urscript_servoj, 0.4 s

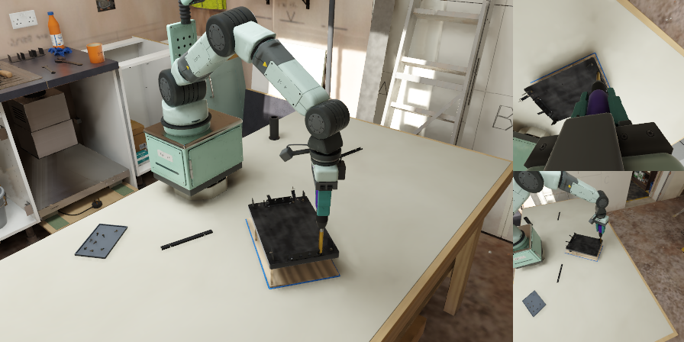R joints 13 49 8 74 -7 58 -44, 586 -116 227, 0 -1 -100, 66 -75 0, 34. Camera 1074 -875 838, -59 64 -50, 75 66 -3
servoj([0.2267, 0.8579, 0.1456, 1.2855, -0.1301, 1.0145, -0.7722])
rq_move(161)

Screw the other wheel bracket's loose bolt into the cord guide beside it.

servoj([0.2264, 0.8612, 0.1451, 1.2857, -0.1304, 1.0119, -0.7718])
rq_move(189)
